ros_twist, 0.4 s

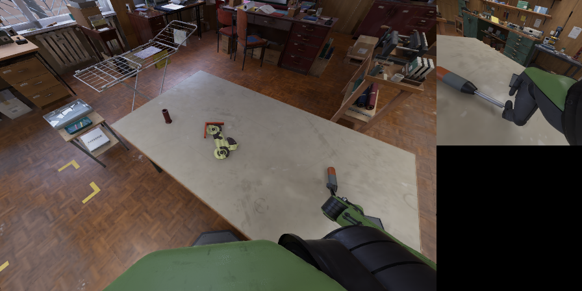R 232 -570 806, 23 -24 -94, -32 -93 16, 6, tips 17 32 106, 18 62 108, 7 43 74, -10 40 66. Base. Head -5 54. Camera 123 -7 1504, 59 -5 -81, -9 -100 0

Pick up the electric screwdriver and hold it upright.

twist: {linear: {x: -0.001, y: -0.002, z: 0.044}, angular: {x: -0.10, y: 0.07, z: 0.03}}
gripper: {position: 0.006}
thumb: {thumb_x: 0.000, thumb_y: 0.000, thumb_z: 0.000}
index: {index_x: 0.000, index_y: 0.000, index_z: 0.000}
middle: {middle_x: 0.000, middle_y: 0.000, middle_z: 0.000}
ring: {ring_x: 0.000, ring_y: 0.000, ring_z: 0.000}
cmd_vel: {linear: {x: 0.000, y: 0.000}, angular: {z: 0.000}}
head: {pan: 0.00, tilt: 0.00}
